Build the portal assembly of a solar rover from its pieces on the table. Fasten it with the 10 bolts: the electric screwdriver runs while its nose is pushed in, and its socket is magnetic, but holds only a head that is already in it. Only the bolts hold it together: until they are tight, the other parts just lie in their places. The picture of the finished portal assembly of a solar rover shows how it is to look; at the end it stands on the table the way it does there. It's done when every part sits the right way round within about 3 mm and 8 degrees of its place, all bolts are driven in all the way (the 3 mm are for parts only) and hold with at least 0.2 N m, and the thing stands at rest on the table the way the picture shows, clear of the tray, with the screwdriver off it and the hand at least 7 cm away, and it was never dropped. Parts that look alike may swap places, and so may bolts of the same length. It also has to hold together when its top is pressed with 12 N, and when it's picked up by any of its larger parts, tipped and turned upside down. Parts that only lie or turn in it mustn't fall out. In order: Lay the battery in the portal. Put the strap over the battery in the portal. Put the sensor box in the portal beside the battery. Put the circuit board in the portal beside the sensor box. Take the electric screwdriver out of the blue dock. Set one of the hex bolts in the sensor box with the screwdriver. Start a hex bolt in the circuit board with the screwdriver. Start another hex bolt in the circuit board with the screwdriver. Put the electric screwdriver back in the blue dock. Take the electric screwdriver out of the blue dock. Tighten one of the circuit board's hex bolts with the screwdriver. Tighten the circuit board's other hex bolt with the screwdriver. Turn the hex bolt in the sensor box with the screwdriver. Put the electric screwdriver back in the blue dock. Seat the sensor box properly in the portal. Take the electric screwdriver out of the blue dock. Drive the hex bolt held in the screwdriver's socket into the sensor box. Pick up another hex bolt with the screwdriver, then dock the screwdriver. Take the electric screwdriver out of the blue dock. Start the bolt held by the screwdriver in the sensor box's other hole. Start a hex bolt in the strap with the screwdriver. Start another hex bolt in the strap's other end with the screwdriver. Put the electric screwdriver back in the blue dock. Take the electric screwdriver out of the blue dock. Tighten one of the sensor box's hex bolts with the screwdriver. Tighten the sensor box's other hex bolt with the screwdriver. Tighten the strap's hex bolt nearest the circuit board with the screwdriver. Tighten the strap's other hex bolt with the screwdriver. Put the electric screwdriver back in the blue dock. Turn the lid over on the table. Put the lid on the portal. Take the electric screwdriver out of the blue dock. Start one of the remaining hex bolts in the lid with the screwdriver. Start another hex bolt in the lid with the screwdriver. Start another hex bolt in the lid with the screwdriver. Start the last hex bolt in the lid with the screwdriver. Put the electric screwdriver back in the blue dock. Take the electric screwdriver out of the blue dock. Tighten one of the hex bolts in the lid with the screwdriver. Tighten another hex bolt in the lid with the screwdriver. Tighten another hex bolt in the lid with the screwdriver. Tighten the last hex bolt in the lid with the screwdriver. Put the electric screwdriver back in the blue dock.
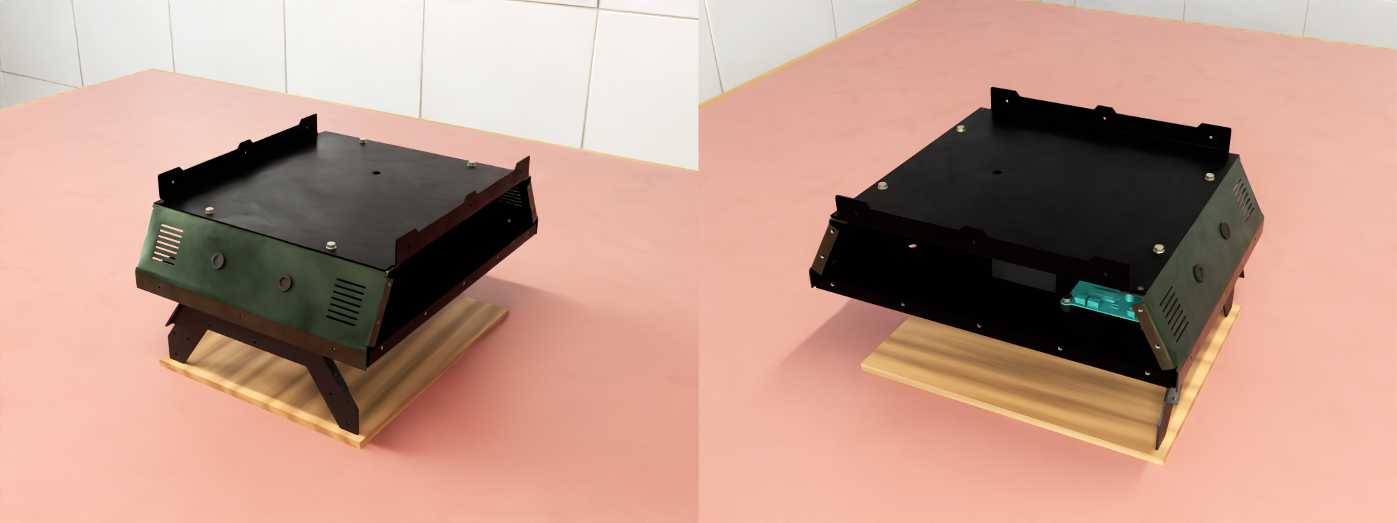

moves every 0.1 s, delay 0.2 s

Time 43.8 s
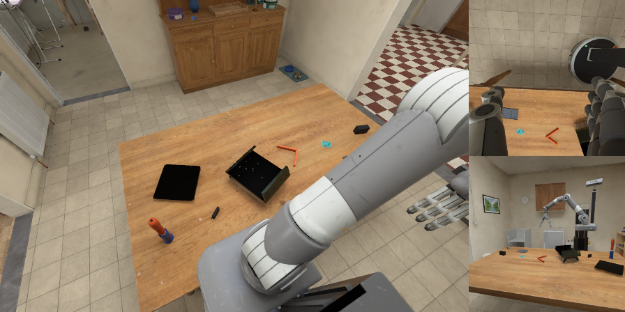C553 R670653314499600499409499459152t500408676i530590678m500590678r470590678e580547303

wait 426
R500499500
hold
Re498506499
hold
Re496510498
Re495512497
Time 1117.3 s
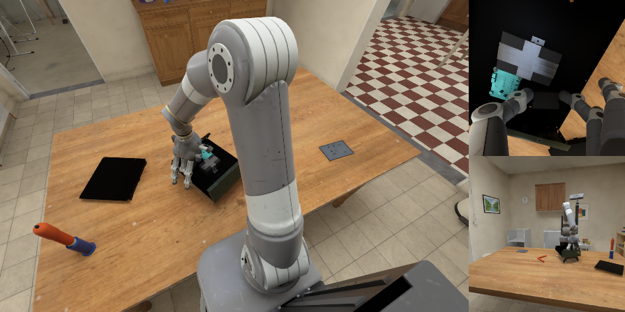C553 R458672369501600499460499408047t500463675i530599674m500533677r470600674e508536316

R500496500
R500494500
R500493501m500480495
R501494501
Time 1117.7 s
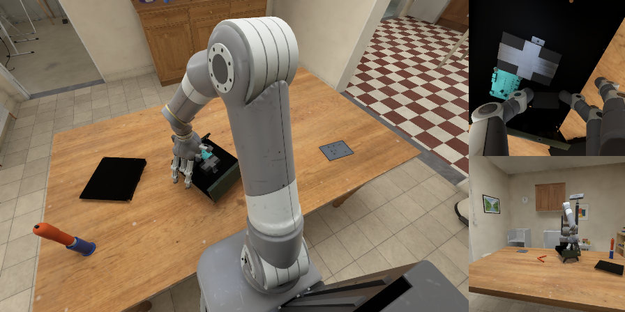C553 R458671369501600499460499408047t500463675i530595676m500533677r470595676e508535316

R501496500
R500498500
hold
hold
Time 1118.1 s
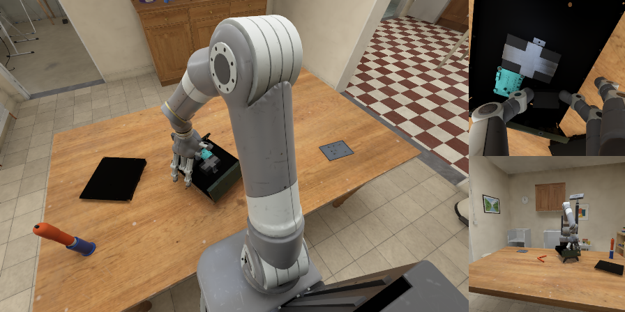C553 R458669369501600499460499408047t500463675i530595676m500533677r470595676e508535314

hold
R500500500
hold
hold
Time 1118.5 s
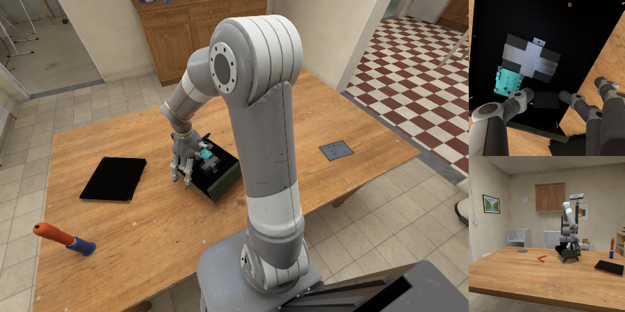C553 R458668369501600499460499408047t500463675i530595676m500533677r470595676e508535314

hold
hold
hold
hold
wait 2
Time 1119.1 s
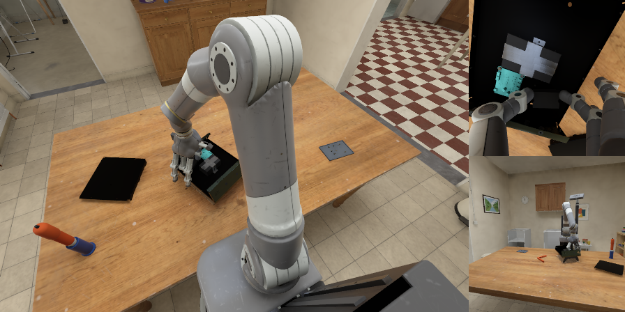C553 R458669369501600499460499408047t500463675i530595676m500533677r470595676e508535314

hold
hold
hold
hold
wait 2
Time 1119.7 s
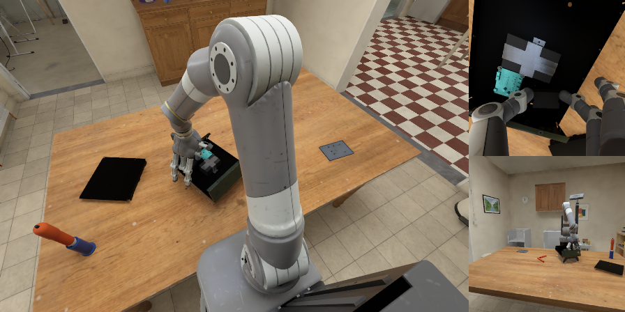C553 R458668369501600499460499408047t500463675i530595676m500533677r470595676e508535314

hold
hold
hold
hold
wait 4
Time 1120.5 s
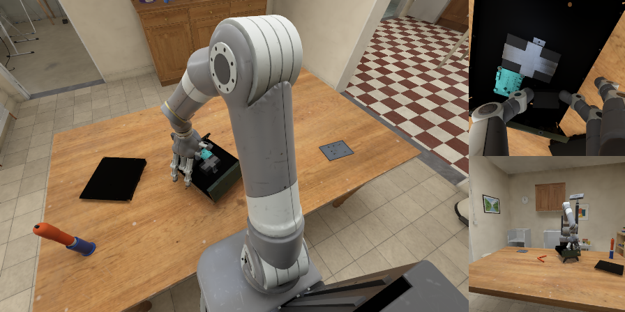C553 R458668369501600499460499408047t500463675i530595676m500533677r470595676e508535314

hold
hold
hold
hold
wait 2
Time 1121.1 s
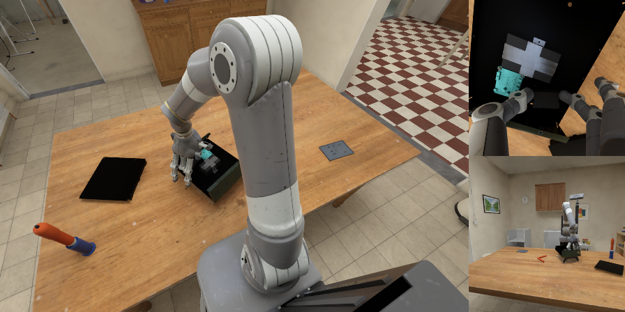C553 R458668369501600499460499408047t500463675i530595676m500533677r470595676e508535314

hold
hold
hold
hold
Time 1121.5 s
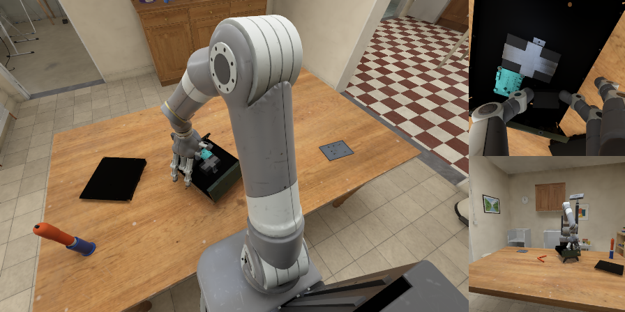C553 R458668369501600499460499408047t500463675i530595676m500533677r470595676e508535314

R500500500500501501500
R500500500500503501500
R501500500500506500500
R501501500500509500500
R500501500501511501500
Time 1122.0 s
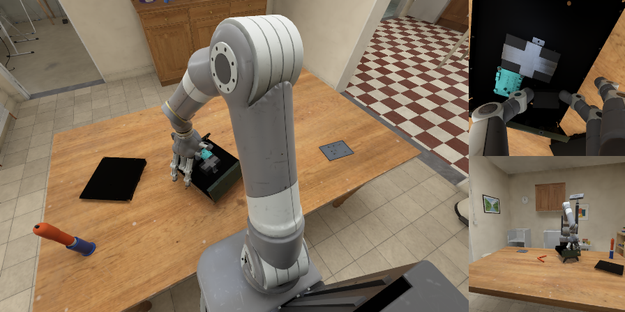C553 R458669369500600499458499409047t500463675i530595676m500533677r470595676e509535314

R500501500501513501500
R501500500501513501500
R501500501500511501500
R500500500500509501500
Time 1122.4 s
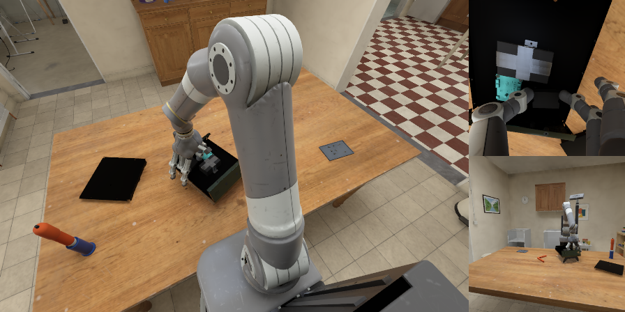C553 R458669370499600500443499418047t500463675i530595676m500533677r470595676e508534313

R500501500500506500500
R500502500500503500500
R500503501
R500503500
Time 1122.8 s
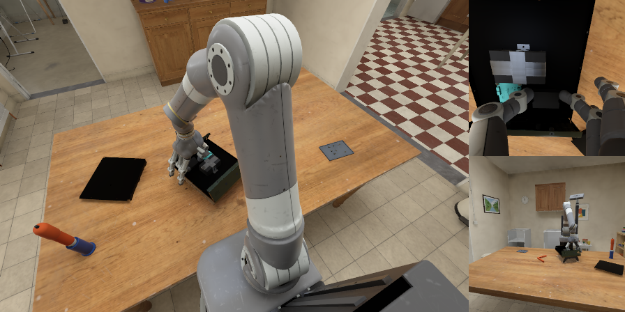C553 R458669370498600501432499427047t500463675i530595676m500533677r470595676e508534313

R500502500
hold
hold
hold
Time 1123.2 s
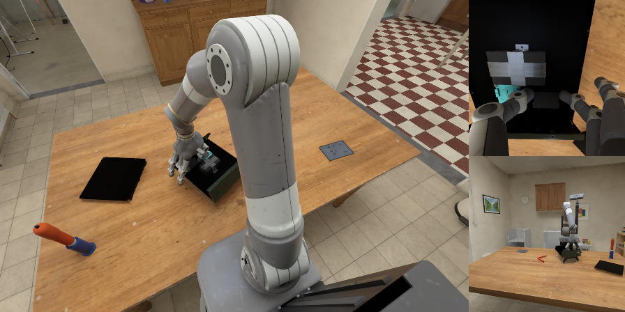C553 R458670370498600501431499427047t500463675i530595676m500533677r470595676e507535314

hold
hold
hold
hold
hold
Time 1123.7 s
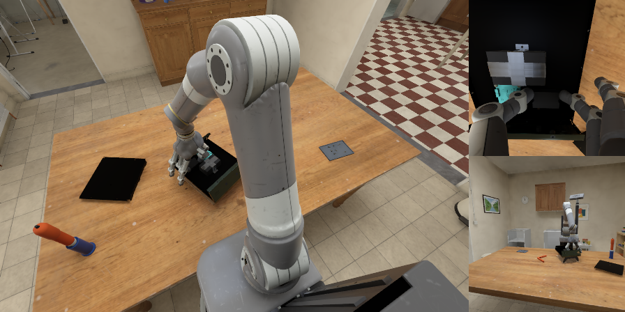C553 R458670370498600501431499427047t500463675i530595676m500533677r470595676e507535314

hold
hold
hold
hold
hold
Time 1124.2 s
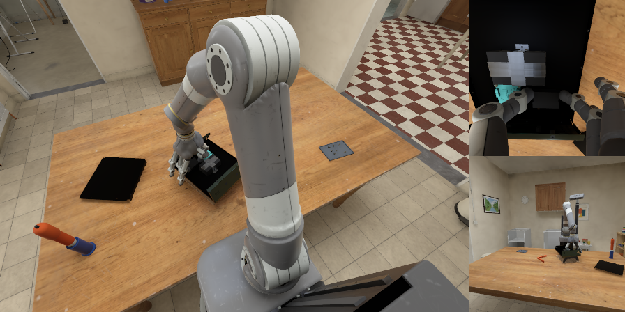C553 R458670370498600501432499427047t500463675i530595676m500533677r470595676e507535314

hold
hold
hold
hold
hold
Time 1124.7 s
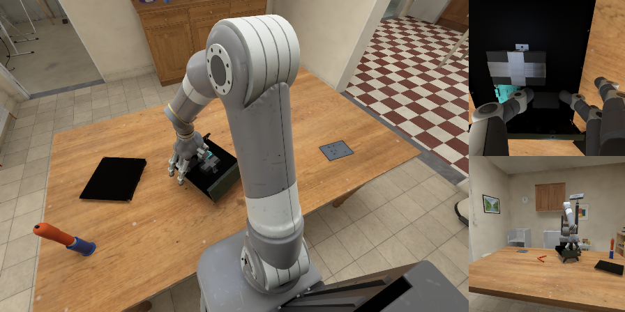C553 R458670370498600501432499427047t500463675i530595676m500533677r470595676e507535314

hold
hold
hold
hold
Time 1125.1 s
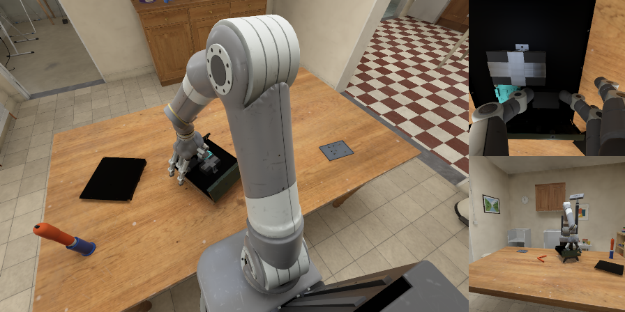C553 R458670370498600501432499427047t500463675i530595676m500533677r470595676e507535314

hold
hold
hold
hold
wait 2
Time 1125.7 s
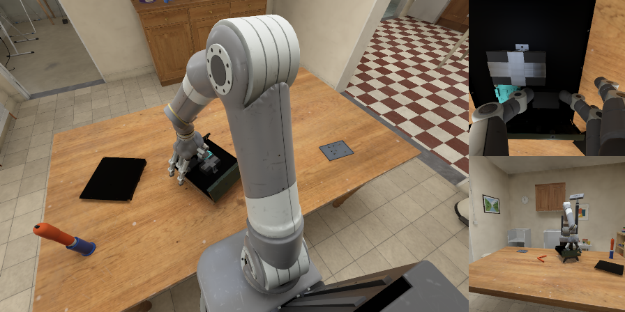C553 R458670370498600501432499427047t500463675i530595676m500533677r470595676e507535314

hold
hold
hold
hold
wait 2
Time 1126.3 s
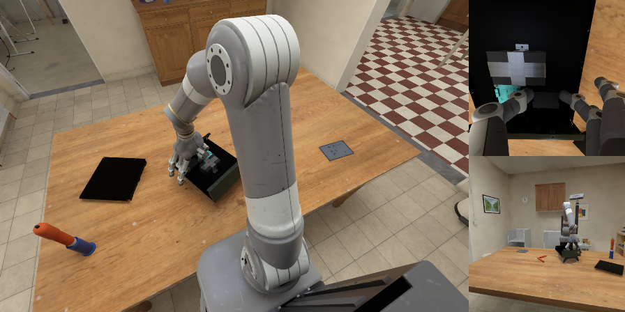C553 R458670370498600501432499427047t500463675i530595676m500533677r470595676e507535314

hold
hold
hold
hold
hold
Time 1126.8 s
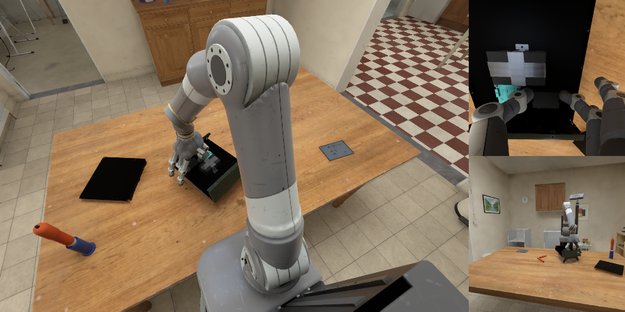C553 R458670370498600501432499427047t500463675i530595676m500533677r470595676e507535314

hold
hold
hold
hold
hold
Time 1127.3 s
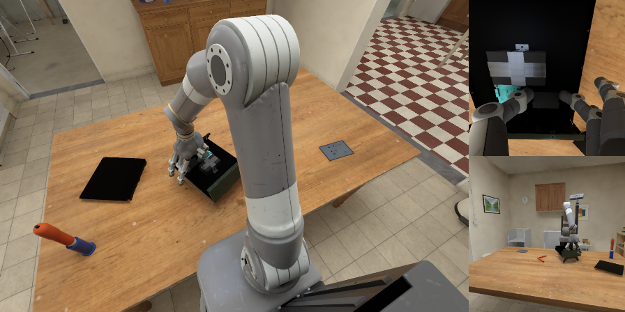C553 R458670370498600501432499427047t500463675i530595676m500533677r470595676e507535314

hold
hold
hold
hold
hold
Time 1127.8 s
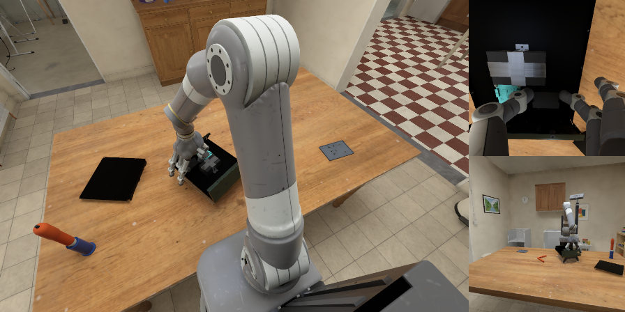C553 R458670370498600501432499427047t500463675i530595676m500533677r470595676e507535314

hold
hold
Rm500479494
hold
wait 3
